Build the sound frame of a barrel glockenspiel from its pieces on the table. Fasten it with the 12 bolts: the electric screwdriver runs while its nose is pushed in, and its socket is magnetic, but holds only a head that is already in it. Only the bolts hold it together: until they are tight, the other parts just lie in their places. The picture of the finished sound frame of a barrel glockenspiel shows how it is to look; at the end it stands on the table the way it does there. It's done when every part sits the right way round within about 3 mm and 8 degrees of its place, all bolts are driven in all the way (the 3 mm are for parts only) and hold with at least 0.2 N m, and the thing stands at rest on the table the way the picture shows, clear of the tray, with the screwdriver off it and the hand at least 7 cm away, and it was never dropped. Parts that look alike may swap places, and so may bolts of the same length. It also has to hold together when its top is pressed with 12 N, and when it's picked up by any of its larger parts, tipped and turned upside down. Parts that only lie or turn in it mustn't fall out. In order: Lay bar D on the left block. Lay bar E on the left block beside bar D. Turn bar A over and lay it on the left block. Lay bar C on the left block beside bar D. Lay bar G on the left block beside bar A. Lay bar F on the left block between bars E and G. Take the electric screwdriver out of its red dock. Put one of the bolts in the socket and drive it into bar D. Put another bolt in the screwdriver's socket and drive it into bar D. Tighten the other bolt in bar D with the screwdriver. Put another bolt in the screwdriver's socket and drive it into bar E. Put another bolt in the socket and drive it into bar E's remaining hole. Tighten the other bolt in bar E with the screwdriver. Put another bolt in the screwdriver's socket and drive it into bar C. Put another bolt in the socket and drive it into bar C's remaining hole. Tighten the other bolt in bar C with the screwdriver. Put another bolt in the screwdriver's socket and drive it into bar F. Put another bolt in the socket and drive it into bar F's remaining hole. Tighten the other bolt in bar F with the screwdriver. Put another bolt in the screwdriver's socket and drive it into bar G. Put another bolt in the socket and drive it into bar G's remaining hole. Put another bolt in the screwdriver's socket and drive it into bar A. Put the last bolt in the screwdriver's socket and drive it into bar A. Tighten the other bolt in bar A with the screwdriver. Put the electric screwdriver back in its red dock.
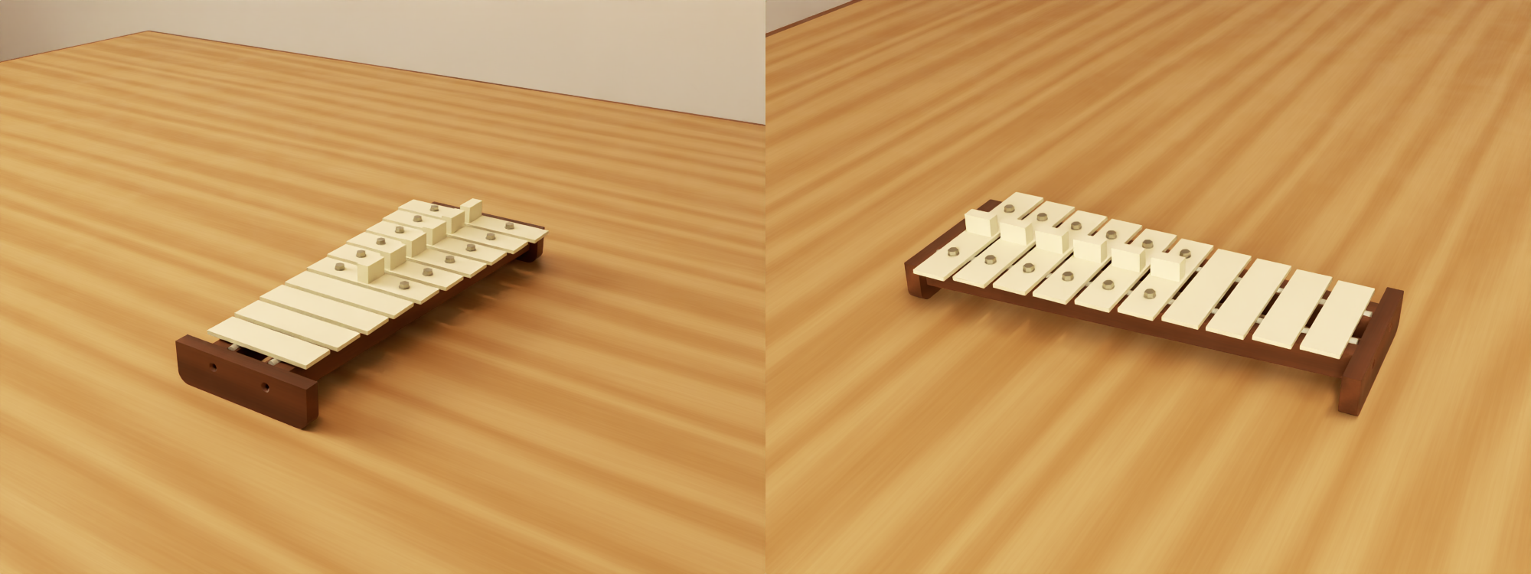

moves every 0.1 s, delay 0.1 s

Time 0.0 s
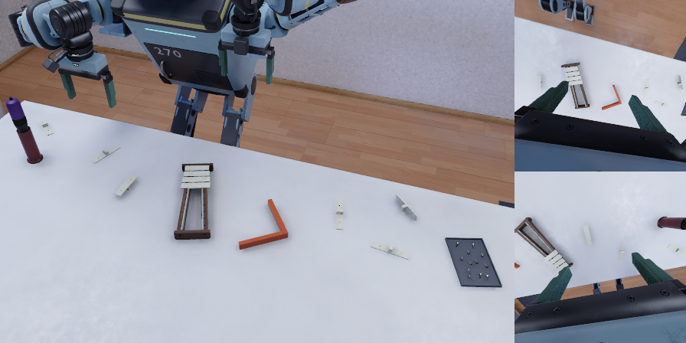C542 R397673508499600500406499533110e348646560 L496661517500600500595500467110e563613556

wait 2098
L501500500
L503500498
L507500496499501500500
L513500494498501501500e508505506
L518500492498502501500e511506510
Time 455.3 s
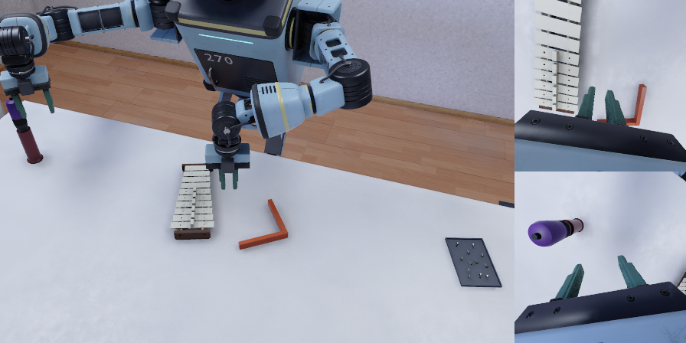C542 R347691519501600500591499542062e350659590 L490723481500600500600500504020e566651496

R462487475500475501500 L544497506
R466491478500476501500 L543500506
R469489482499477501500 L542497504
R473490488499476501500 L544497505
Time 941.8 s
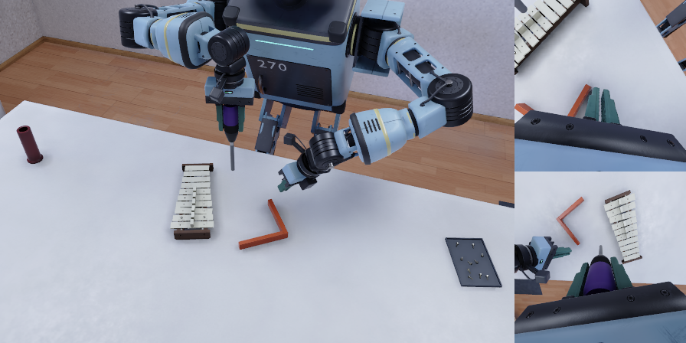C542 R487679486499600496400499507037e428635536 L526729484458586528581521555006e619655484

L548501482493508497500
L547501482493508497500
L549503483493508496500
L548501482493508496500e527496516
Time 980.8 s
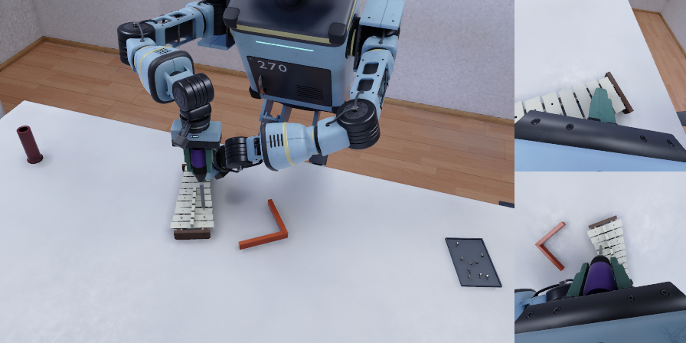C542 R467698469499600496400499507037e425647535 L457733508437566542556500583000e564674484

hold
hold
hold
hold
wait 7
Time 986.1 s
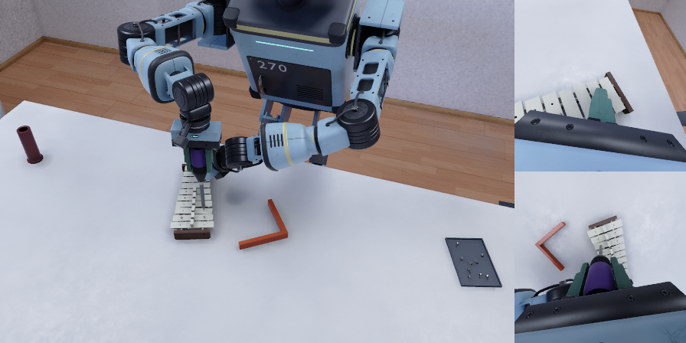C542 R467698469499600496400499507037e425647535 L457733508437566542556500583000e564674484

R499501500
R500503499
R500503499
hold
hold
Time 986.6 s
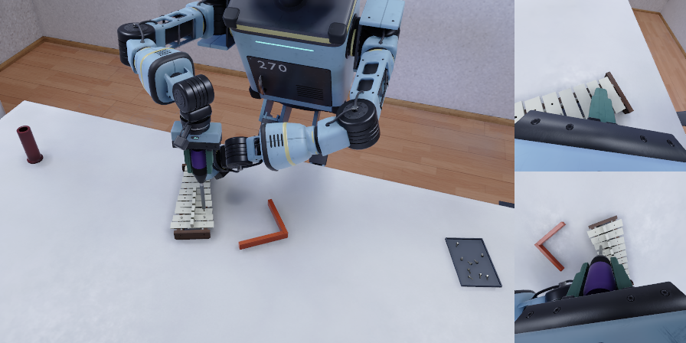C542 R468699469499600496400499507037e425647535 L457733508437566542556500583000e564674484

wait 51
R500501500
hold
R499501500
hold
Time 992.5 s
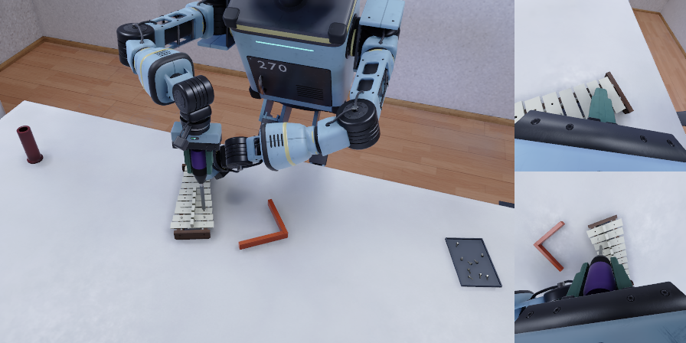C542 R467699470499600496400499507037e424648535 L457733508437566542556500583000e564674484

hold
hold
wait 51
R499501500
R499502500
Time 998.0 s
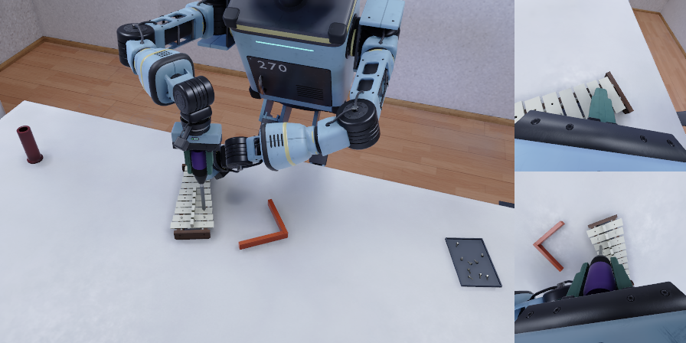C542 R467700470499600496400499507037e424648535 L457733508437566542556500583000e564674484

R499502500
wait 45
R500502500
R500503500
R500505500
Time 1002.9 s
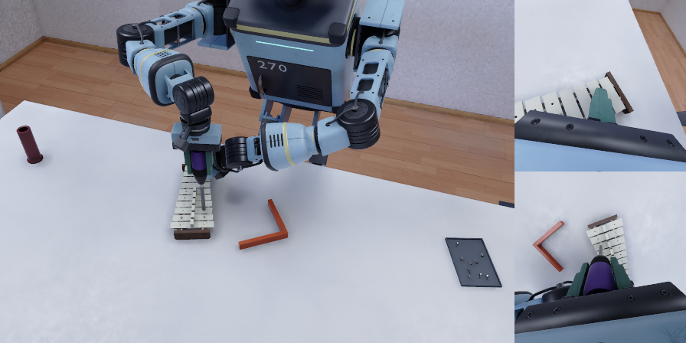C542 R467700470499600495400499507037e424648535 L457733508437566542556500583000e564674484

R500506500
R500506500
hold
hold
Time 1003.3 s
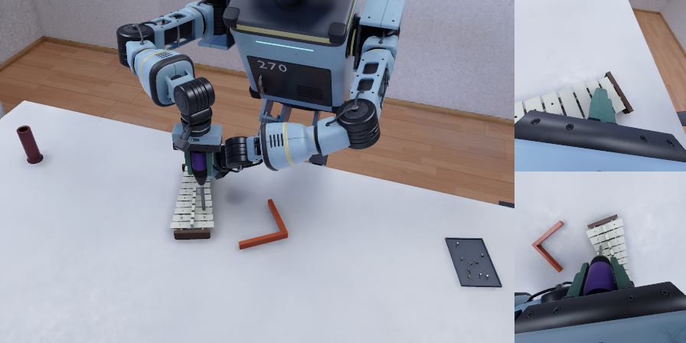C542 R468701470499600495400499507037e424648535 L457733508437566542556500583000e564674484

hold
hold
hold
hold
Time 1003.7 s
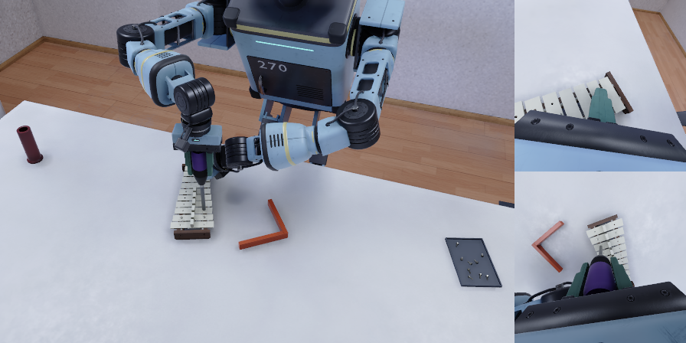C542 R468701470499600495400499507037e424648535 L457733508437566542556500583000e564674484

hold
hold
hold
hold
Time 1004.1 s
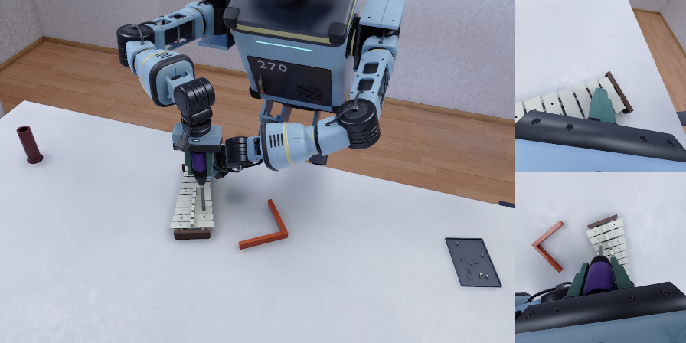C542 R468701470499600495400499506037e424649535 L457733508437566542556500583000e564674484

hold
hold
hold
hold
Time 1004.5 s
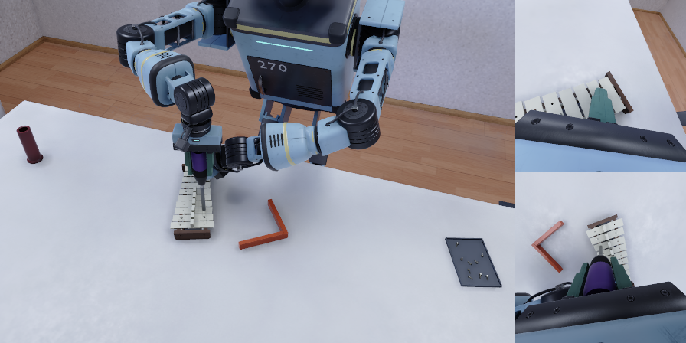C542 R468701470499600495400499506037e424649535 L457733508437566542556500583000e564674484

hold
hold
hold
hold
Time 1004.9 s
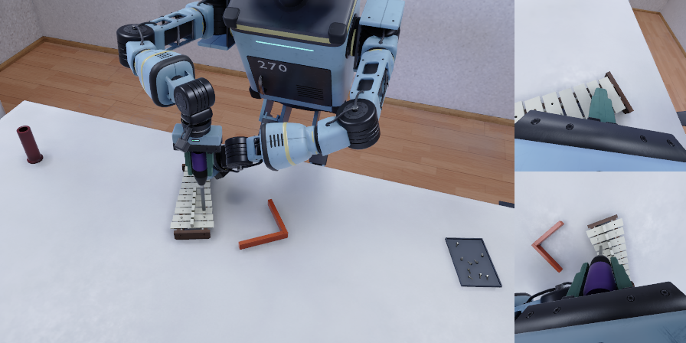C542 R468701470499600495400499506037e424649535 L457733508437566542556500583000e564674484

hold
hold
hold
hold
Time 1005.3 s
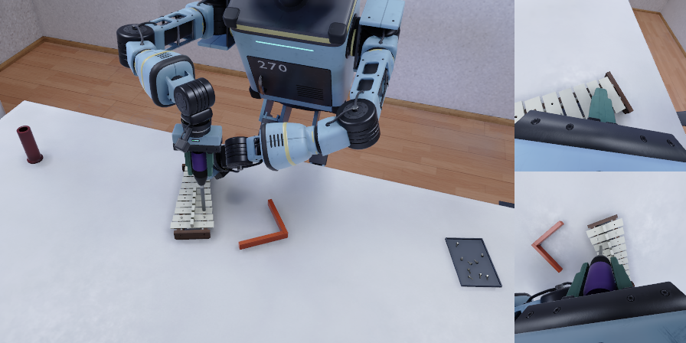C542 R468701470499600495400499506037e424649535 L457733508437566542556500583000e564674484

hold
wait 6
R499501499
R499497499
R500493500
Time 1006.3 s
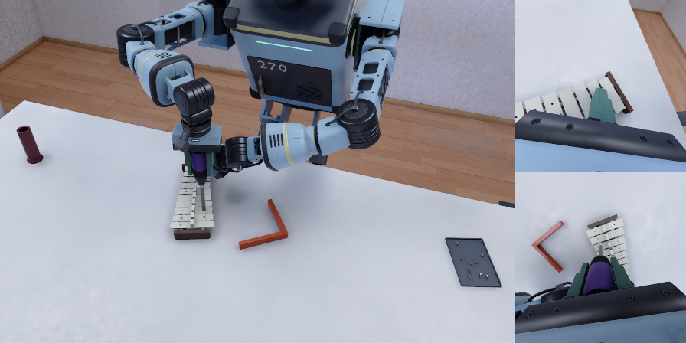C542 R467701470499600496400499507037e424648535 L457733508437566542556500583000e564674484

R500488500
R500486500
R500490499
R500494499 L502505501
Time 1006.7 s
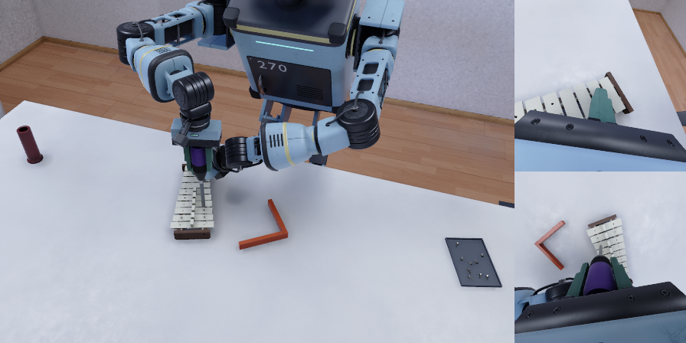C542 R467696470499600496400499507037e424646535 L457733508437566542556500583000e564674484

L502500501499500498514
L504491499498501499509
L508480497497503501500
R502497502 L520482491491509503500
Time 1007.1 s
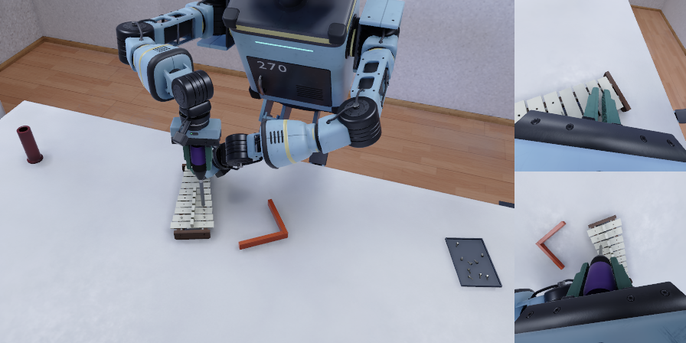C542 R467696470499600496400499507037e424646535 L459729508439567541557502582008e566670483

R505495504 L535492486484516505500
R510491508 L544499482480520506500e537491491
R515487512 L547501480480522507500
R519482515 L548501480480523506500
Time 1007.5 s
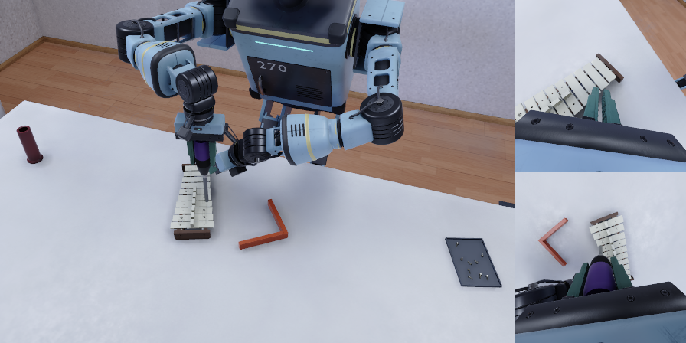C542 R471692473499600496400499507037e424644536 L476727500444573538576528559008e582666479

R522479518 L548502480480523506500e540495498
R523479520 L547502480480523506500
R523479519 L548503480481524505500
R521483516 L548503480482525504500
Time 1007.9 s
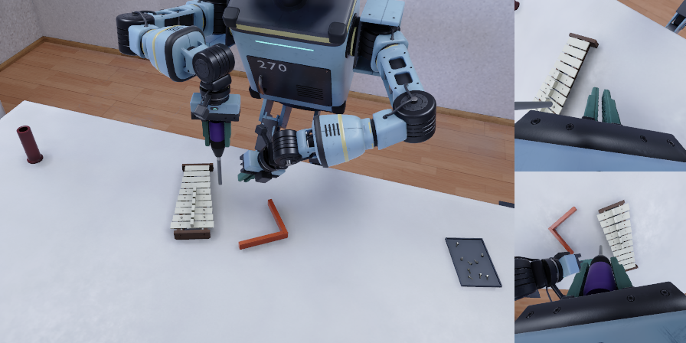C542 R481684481499600496400499507037e426639536 L498728492450580533586547517008e600665480

R517485513 L547503479482525504500e536497505
R512489510 L547502479483525504500
R507492506e502493501 L546501481483526504500
R504495503 L547501481483526504500
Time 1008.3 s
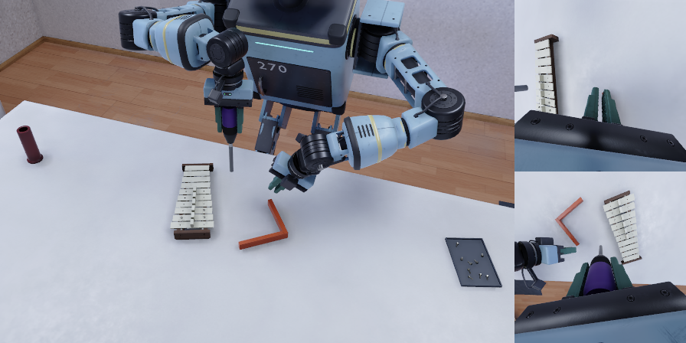C542 R487679486499600495400499507037e428636536 L519728483457585529581551471008e616664483

L547503481484526503500
R500500500 L547503481485527502500e529496512
R499499500500501499500 L547502480485528502500
L548501480486528502500
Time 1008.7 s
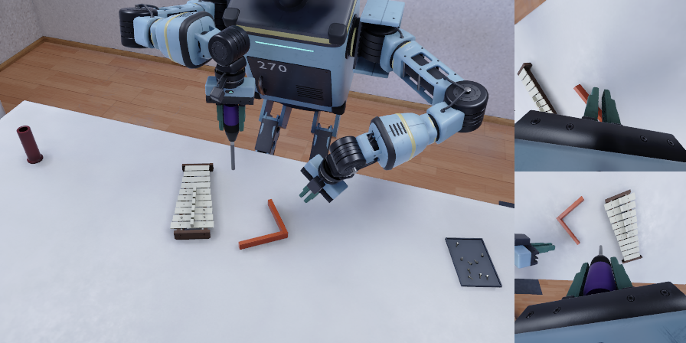C542 R487679486499600496400500507037e427636536 L540729475464590524558542430008e630663489

R500499500500500500500 L548501480486528502500
L547501480486528501500e523495515
L547501480487528501500
L547501479488529501500
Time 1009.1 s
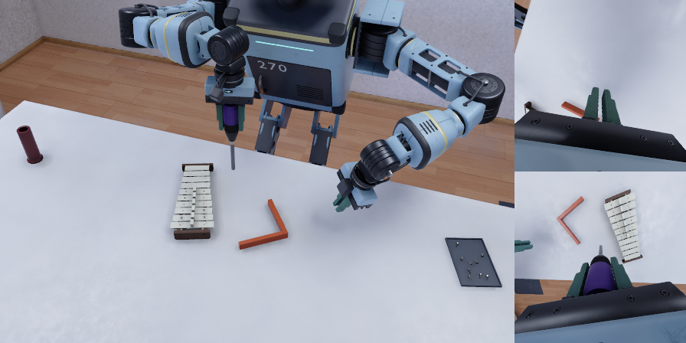C542 R487678486499600496400500507037e428635536 L561729466471594519521526406008e641661496

L548503479488529500500
L548502480489529499500
L547501481490530499500e514496512
L548501480490530499500
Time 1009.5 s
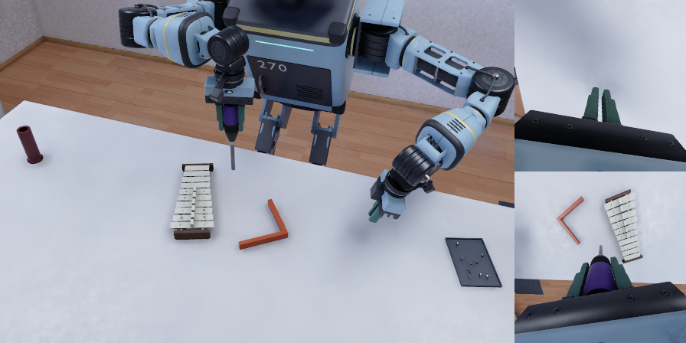C542 R487679486499600496400500507037e427636536 L583730457478597515478510403008e648661503

L549501479490530499500
L548501480491530498500
L546501481492530497500
L546501480492530497500e506497506
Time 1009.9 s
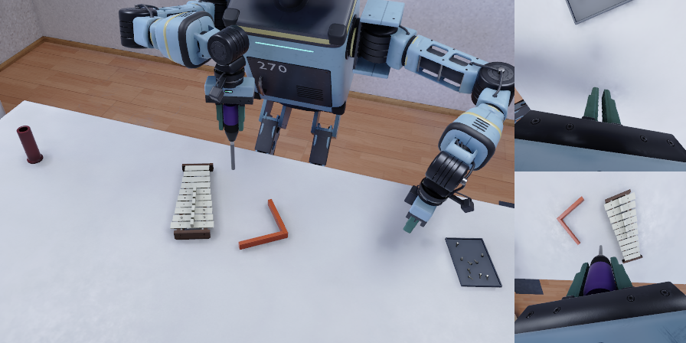C542 R487679486499600496400500507037e428636536 L604731449486599510437499422008e653661507

L548501479492530497500
L547500480493531497500
L546500480494531496500
L544502481495528495500
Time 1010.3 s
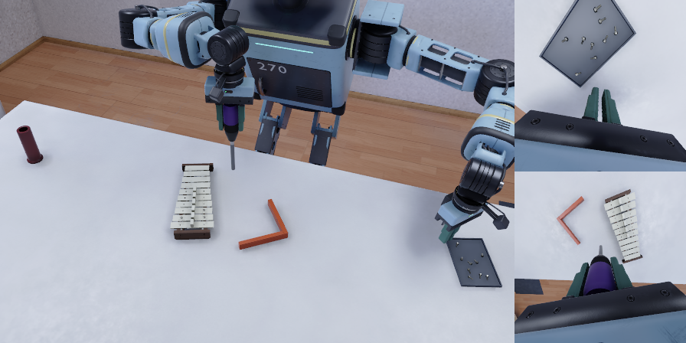C542 R487679486499600496400500507037e428636536 L625731440494600504409496460008e654661509

L539503483496525496500
L528508488497518497500
L516515494498510498500e497501497
L506516498499504499500
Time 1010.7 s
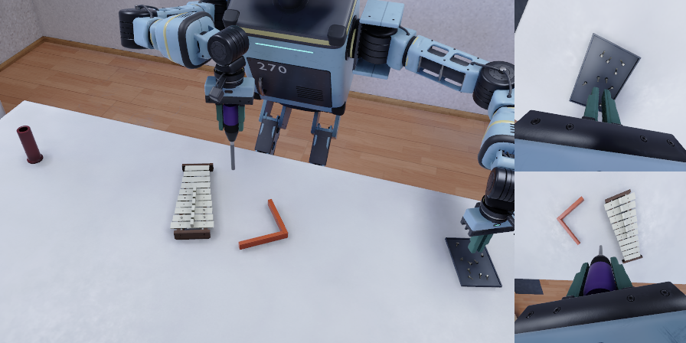C542 R487679486499600496400500507037e428636536 L638735435499600500401499486008e653662508

L502513499
L500509500
hold
hold
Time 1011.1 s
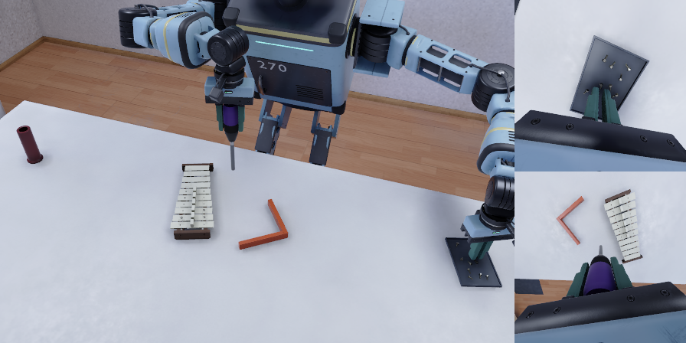C542 R487679486499600496400500507037e427635536 L638739435499600500401499487008e653662508

hold
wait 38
L501500500500501500500
L501502500
L501506500500502500500
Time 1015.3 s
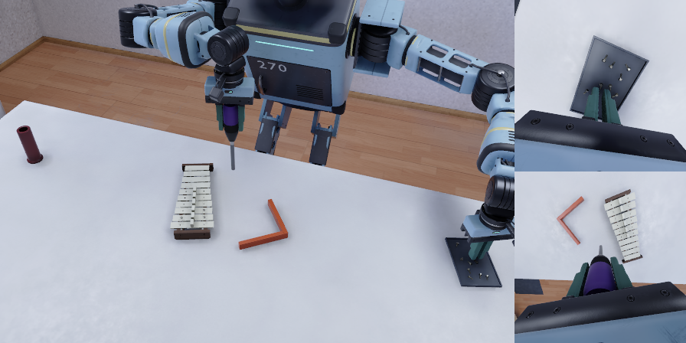C542 R487679486499600496400500507037e427635536 L639739435499600500401499488008e653662508

L500507500
L500507501
L500505501
hold
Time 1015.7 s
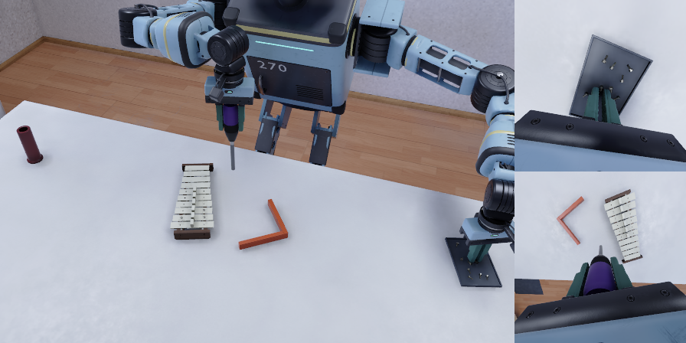C542 R487679486499600496400500507037e427635536 L639742435499600500401499489008e652663507

hold
L500500500500500500492
hold
hold
hold
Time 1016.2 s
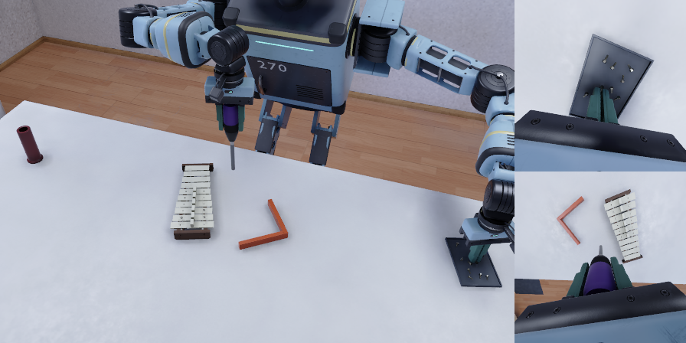C542 R487679486499600496400500507037e427635536 L639742435499600500401499489001e652663507

hold
hold
hold
hold
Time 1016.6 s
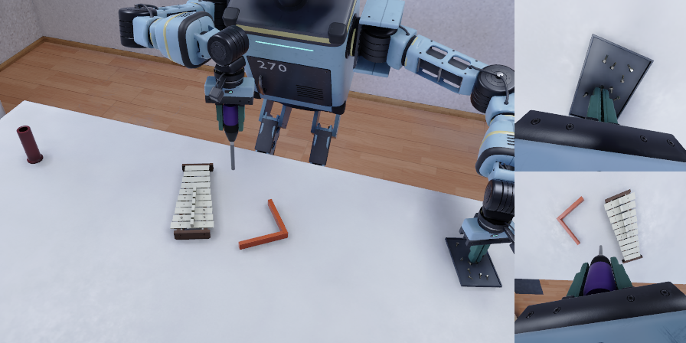C542 R487679486499600496400500507037e427635536 L639742435499600500401499489002e652663507

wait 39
L500495500
L500489500
L497482501500498501500
L493478503501494502500
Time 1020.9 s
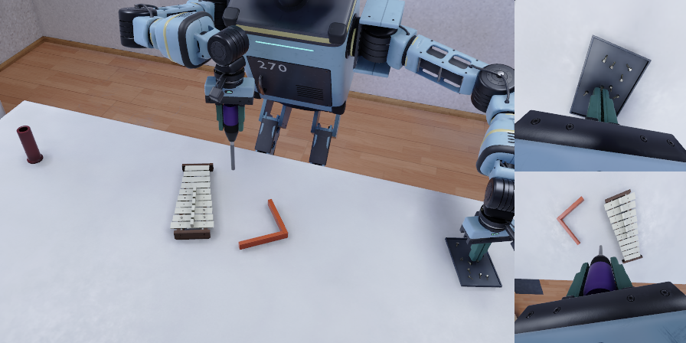C542 R487679486499600496400500507037e427635536 L639738435499600500401499489002e653662508

L480481507503484505500
L466489512505473508500
L457495516508466509500
L453498517509464510500e500498499
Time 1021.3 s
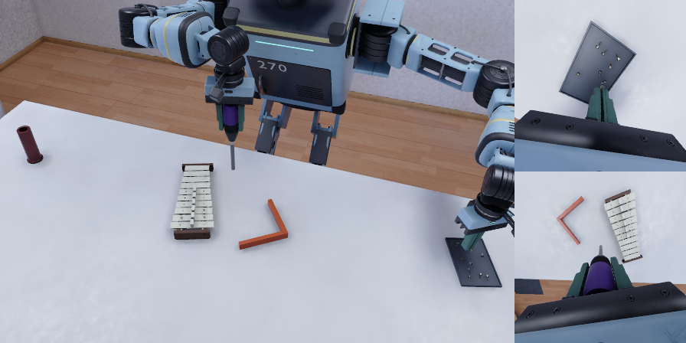C542 R487679486499600496400500507037e427635536 L628732438490599503409492459002e654661509

L452498517511463510500
L453497517513463510500
L453498517515463509500
L454498517516464508500
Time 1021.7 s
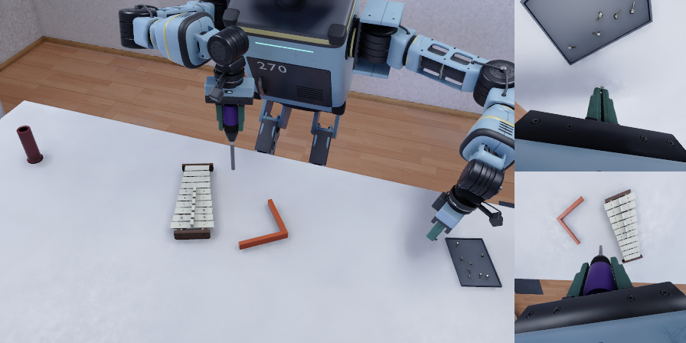C542 R487679486499600496400500507037e428636536 L606731446472595510446493416002e654661508

L453498518518464507500
L452497518519465507500e495500495
L453497517521467506500
L454498517522467506500
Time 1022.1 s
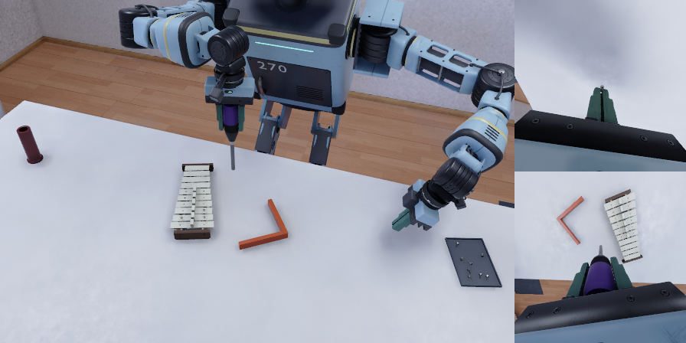C542 R487678486499600496400500507037e428635536 L585729453455588515497516401002e651662506

L454498517523468505500
L454496517525469505500e491502491
L454496516527471504500
L454497516528472504500
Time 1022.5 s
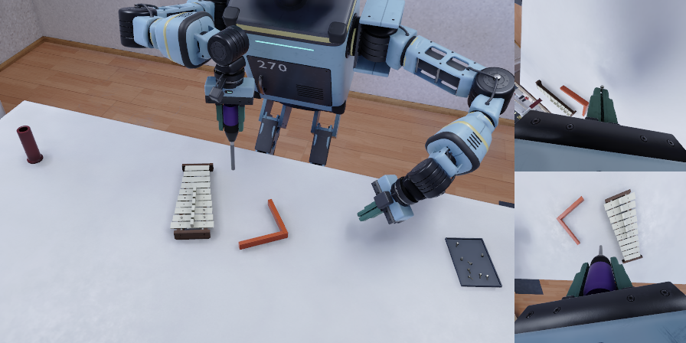C542 R487679486499600496400500507037e427635536 L565728460440577521539551423002e647664502

L454497517529473503500
L454496516530474503500e485504488
L453495517532475502500
L454495517533477502500
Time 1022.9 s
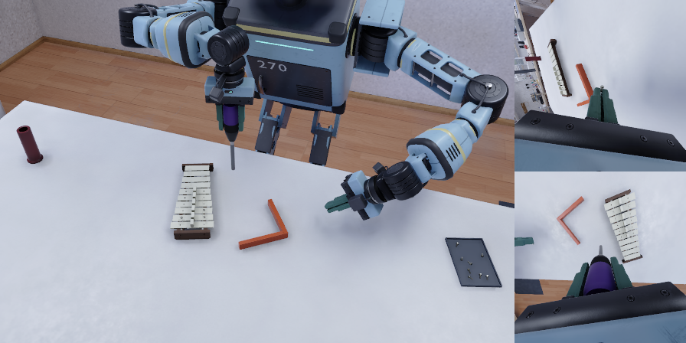C542 R487678486499600496400500507037e428635536 L544727467427563525557578474002e641666497

L455496517533479501500
L455496516534480501500e482521491
L455495516535481501500e482531495
L456495517535483501500e481536498
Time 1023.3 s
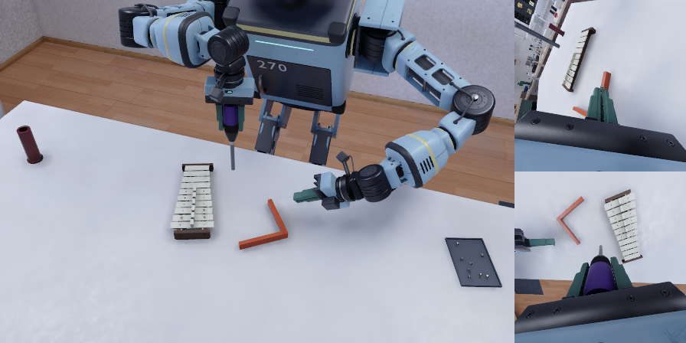C542 R487679486499600496400500507037e427636536 L523725474417547529555576534002e632675492

L464495513529488501500e483530500
L473498510523491500500e485526501
L477498508520493500500e487523502
L478498509519494500500
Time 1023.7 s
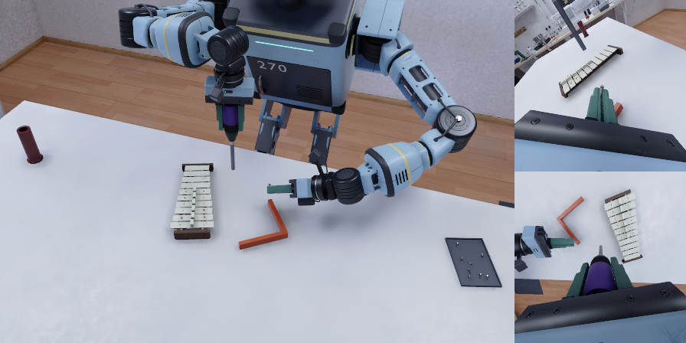C542 R487679486499600496400500507037e428636536 L508723479411533531545554571002e625687492

L478497508518494500500e486516501
L479498507517495500500
L480499507517496500500e485518503
L480498507517496500500e485520505
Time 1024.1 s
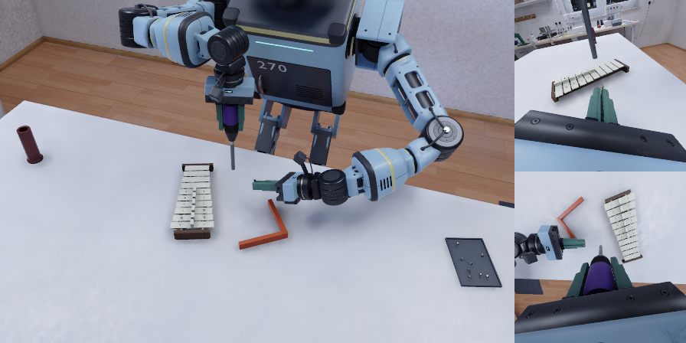C542 R487679486499600496400500507037e428635536 L499722483408524532539533586002e618694493

L478498508519496500500e484521506
L477498509520496500500
L482498507516497500500e486514504
L489498504511498500500
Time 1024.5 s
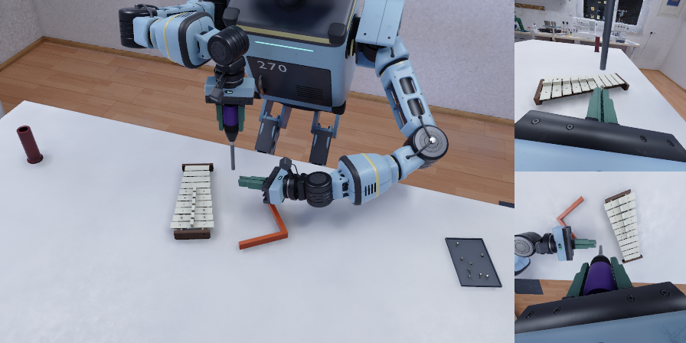C542 R487679486499600496400500507037e428636536 L489722486407515533534507594002e611702495

L495499503
hold
L500500500500500500500
L500500500
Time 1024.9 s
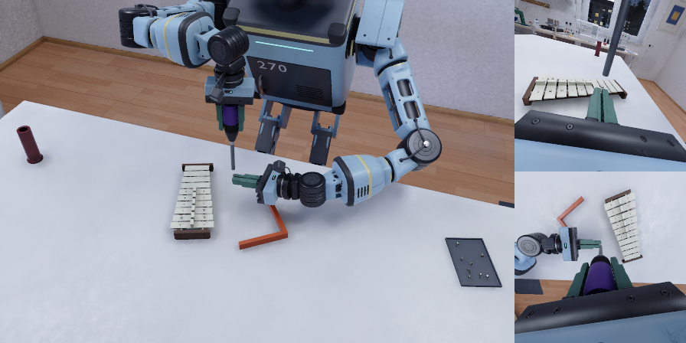C542 R487679486499600496400500507037e428636536 L487721487406512532532500595002e610703495

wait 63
R501501500
R501505500
R500509500
R500510500
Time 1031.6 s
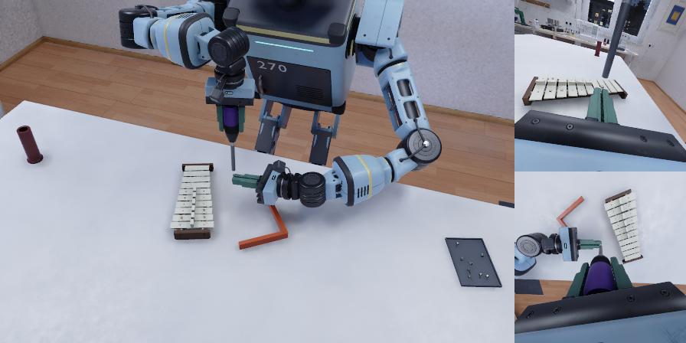C542 R487680486499600496400500507037e427637536 L487721487406512532533500595002e610703495

R500509500
R500506500
R501504500
R501505500
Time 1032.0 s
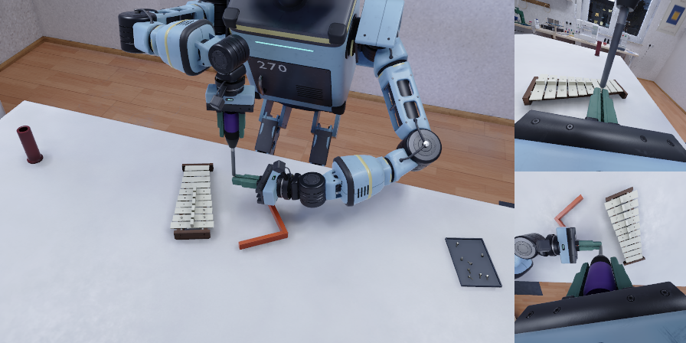C542 R487684486500600496400500507037e427638535 L487722487406513532532500595002e610703495

R501506500
R500507500
R500506500
hold
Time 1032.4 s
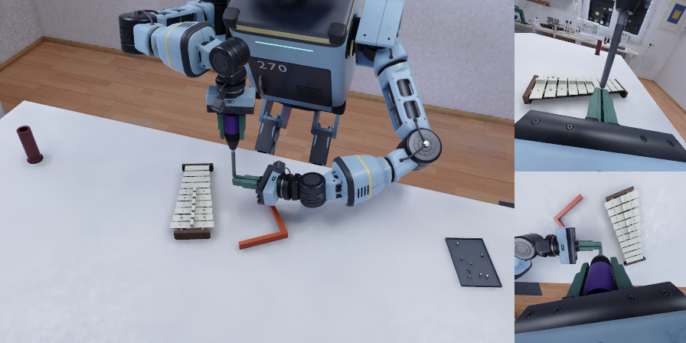C542 R487686486500600496400500507037e427639535 L487722487406513532532500595002e610703495

R500501500
R500497500
R500496500
R500498501
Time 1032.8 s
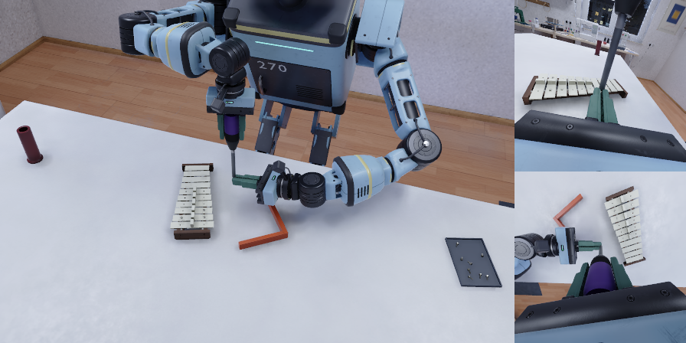C542 R487685486499600496400500507037e427639535 L487721487406513532533500595001e610703495

hold
hold
hold
hold
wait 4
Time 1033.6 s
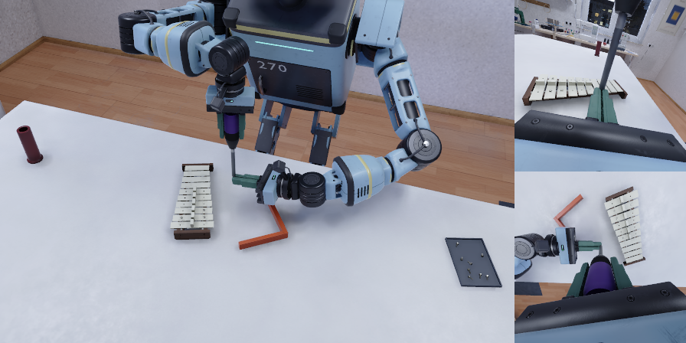C542 R487685486499600496400500507037e427639535 L487721487406513532533500595001e610703495

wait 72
L500500500500500500516
hold
hold
hold
hold
